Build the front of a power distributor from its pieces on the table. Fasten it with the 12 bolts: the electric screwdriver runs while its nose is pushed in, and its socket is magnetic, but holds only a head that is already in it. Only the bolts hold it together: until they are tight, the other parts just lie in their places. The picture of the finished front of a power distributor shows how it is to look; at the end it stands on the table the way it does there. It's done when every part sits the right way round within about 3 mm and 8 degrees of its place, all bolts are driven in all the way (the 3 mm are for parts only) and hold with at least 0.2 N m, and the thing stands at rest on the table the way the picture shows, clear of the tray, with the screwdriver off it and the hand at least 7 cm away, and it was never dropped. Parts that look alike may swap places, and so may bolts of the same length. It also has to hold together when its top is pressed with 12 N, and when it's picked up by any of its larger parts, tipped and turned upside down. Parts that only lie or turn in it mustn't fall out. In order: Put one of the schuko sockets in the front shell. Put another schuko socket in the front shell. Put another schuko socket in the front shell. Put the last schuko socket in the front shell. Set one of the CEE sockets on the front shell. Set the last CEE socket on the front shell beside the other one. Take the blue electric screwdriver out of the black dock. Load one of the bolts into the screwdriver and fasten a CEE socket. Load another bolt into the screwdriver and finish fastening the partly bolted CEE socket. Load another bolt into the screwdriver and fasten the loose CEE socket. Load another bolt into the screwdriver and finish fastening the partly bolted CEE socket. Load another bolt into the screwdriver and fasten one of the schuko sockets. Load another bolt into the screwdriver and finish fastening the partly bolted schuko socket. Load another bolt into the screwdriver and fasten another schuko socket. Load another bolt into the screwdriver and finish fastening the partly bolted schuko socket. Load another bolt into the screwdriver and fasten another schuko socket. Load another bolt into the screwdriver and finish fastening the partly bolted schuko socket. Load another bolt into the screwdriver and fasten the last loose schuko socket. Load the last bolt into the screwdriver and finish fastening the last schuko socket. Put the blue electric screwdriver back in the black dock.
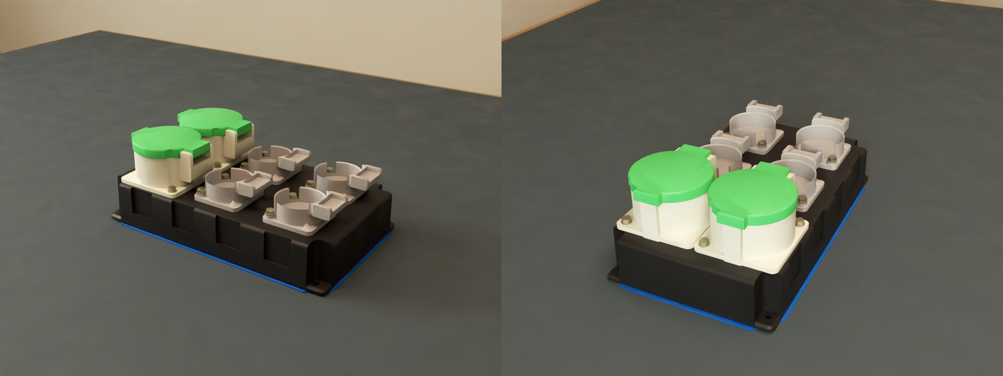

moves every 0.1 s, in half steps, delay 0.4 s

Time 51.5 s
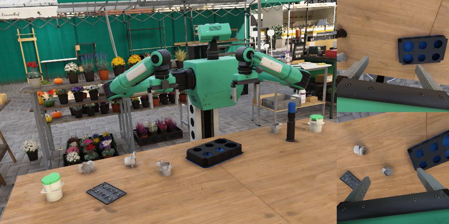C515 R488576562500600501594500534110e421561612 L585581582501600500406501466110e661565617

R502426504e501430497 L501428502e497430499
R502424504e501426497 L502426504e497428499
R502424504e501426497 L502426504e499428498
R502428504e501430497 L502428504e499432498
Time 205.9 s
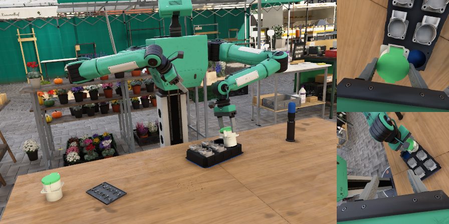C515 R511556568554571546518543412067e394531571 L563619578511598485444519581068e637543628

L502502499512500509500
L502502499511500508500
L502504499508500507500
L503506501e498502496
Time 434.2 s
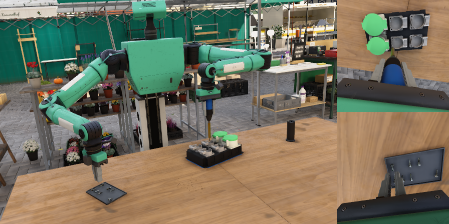C515 R416638511500600501575500434009e351573578 L541598586500600500406500466036e619540637

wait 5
R501500502
R504508503498498501500 L499502503
R505516504 L499506503
R505518504 L500508500
R504516503 L500506500
R501512502 L499508503
R499510503 L499508503
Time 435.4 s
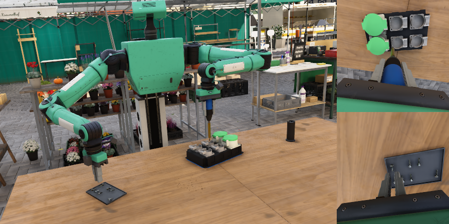C515 R416639511500600500575500434009e351573578 L541598587500600500406500466036e619540637

R501510502
R503510501
R502506499 L501498502
L502496504
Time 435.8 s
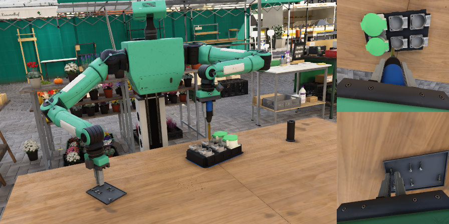C515 R417643511500600500575500434009e352575578 L541600586500600500406500466036e618541637

R503500501 L500496504
R503500501
R501502502 L497498504
R499502503
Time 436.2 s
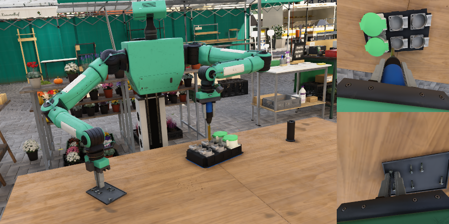C515 R417645511500600500575500434009e353576578 L541601586500600500406500466036e618542637

R499502503 L498496501
R499502503 L500496500
L502496499
R499502503500500500490
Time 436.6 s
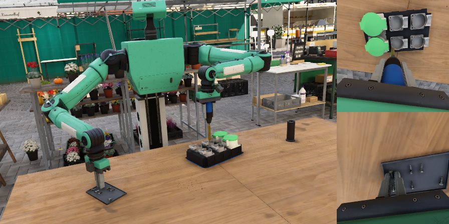C515 R417646511500600500575500434009e353576578 L540601587500600500406500466036e618542637

L501496502
hold
hold
hold
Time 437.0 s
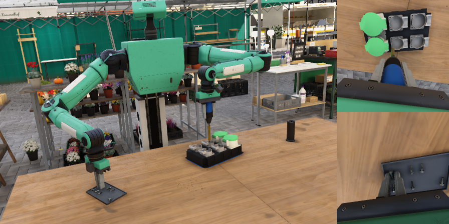C515 R417646511500600500575500434009e353576578 L540601586500600500406500466036e618542637

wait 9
L499500503
L499506503
L499510503
L501510502
L501510502
L501508502
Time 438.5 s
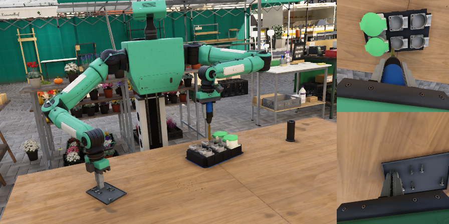C515 R417646511500600500575500434003e353576578 L541601586500600500406500466036e618542637

hold
L499506503
L499508503
hold
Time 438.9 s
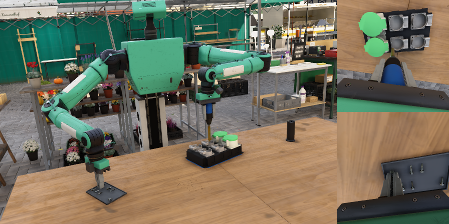C515 R417646511500600500575500434003e353576578 L540603586500600500406500466036e618543637

L498506501
L496508502
hold
hold
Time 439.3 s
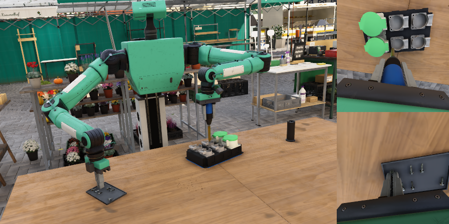C515 R417646511500600500575500434003e353576578 L540603587501600500406500466036e618543637

L499506503
L501508502
hold
hold
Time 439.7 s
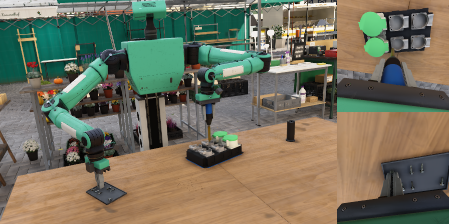C515 R417646511500600500575500434003e354576578 L540603587501600500406501466036e618543636

L501508502
hold
L503508501
hold
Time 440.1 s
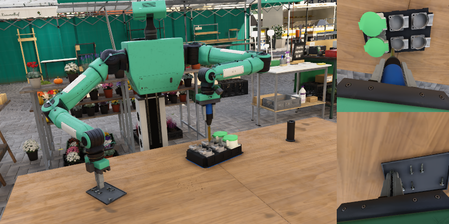C515 R417646511500600500575500434003e354576578 L540603587501600500406501466036e618543637

hold
hold
L501508502
hold
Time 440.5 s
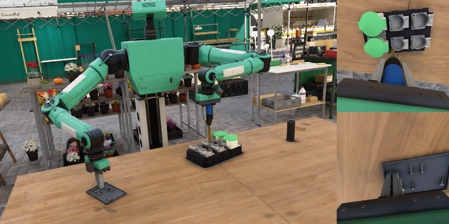C515 R417646511500600500575500434003e354576578 L541604586500600500406500466036e618543637

L499508503
hold
L499508503
hold
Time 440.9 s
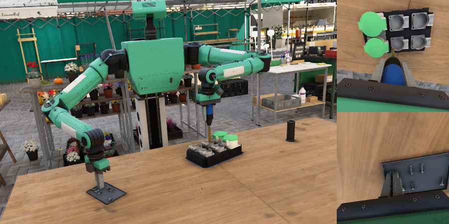C515 R417646511500600500575500434003e354576578 L541604586500600500406500466036e618543637

L501508502
hold
L501508502
hold
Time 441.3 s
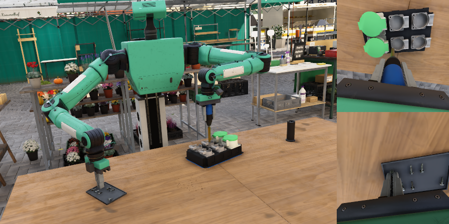C515 R417646511500600500575500434003e354576578 L541604587500600500406500466036e618544637

L499508503
hold
hold
hold
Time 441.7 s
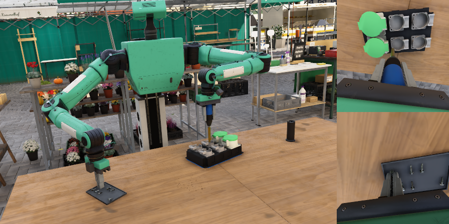C515 R417646511500600500575500434003e354576578 L541604587500600500406500466036e618544637

hold
hold
hold
hold
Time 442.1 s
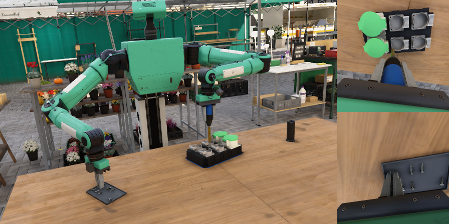C515 R417646511500600500575500434002e354576578 L540604587501600500406500466036e618544637

Le468668534
hold
L504510503
hold
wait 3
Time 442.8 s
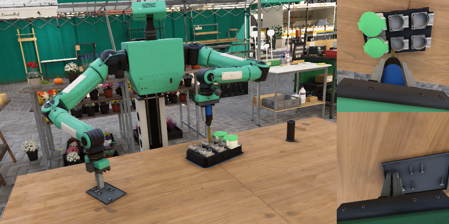C515 R417646511500600500575500434002e353577578 L540604586502600500406502467036e615560639

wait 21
R501498502 L501506502
R501486502 L501492502
R505470504499502498500 L498474501
R523456512501504490500 L492458498e498476480
R548454524505508481500 L482446487e497454461
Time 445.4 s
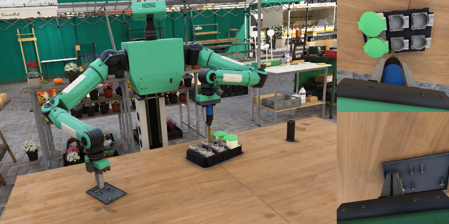C515 R417646511500600500575500434002e353576578 L541604587500600500406500466036e614564641

R572462535511514466500 L458446469e479452436
R593472544516520455500 L436454451e461448412
R604474548522524444500 L423460440
R606476551526524440500 L419464437e435466408
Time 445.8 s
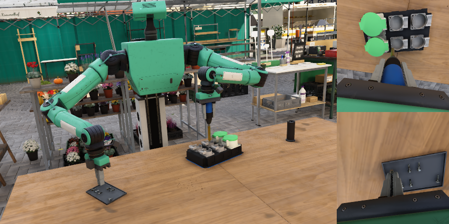C515 R419641512503600500574498433003e352575578 L540600586500600500406501466036e614562639

R606470551530524438500 L418464438e434450413
R604468552532524439500 L418464438e430448420
R603466550536522437500 L418464438
R603466550537518438500 L418466438
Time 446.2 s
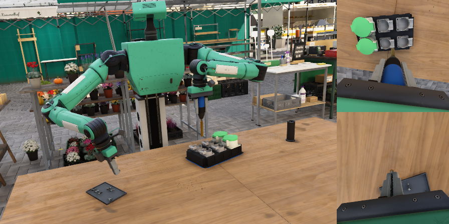C515 R436635520532594508562486423003e352579580 L529591577500600500406500466036e607552623

R602466551538516440500 L418466438497500499500
R599464550538512445500 L420464439
R593464549535508451500 L424464441
R587464546528506459500 L431470445e420474459
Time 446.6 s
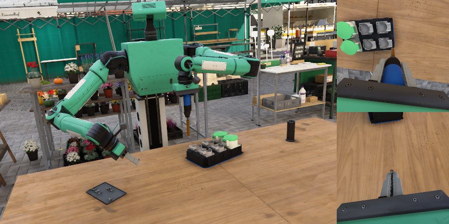C515 R458629530571568519541482411003e355589587 L511584563500600500406500466036e592544606

R560464533518504474500e545536523 L448484460
R531464519509502488500 L469498476
R511474508 L488506491
R506492506 L498514501
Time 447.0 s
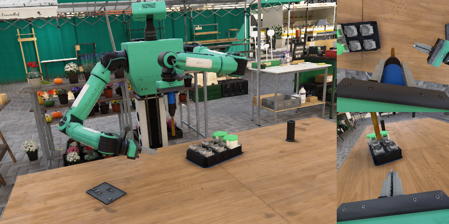C515 R478622540592530525528494404003e365603595 L494578550501600500406501466036e574539594

hold
L502500504
R501496502
hold
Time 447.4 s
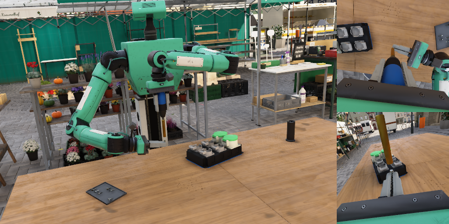C515 R486615544596516525525499403003e370607598 L486577543501600500406501466036e565536590

hold
hold
hold
hold
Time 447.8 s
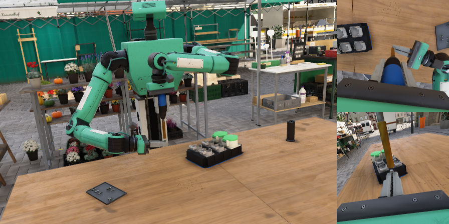C515 R486615544596516525525499403003e370607598 L486578543501600499406501466036e565537591

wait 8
L502502504
L502510504
L502512504
L502508504
L502506504
L502508504
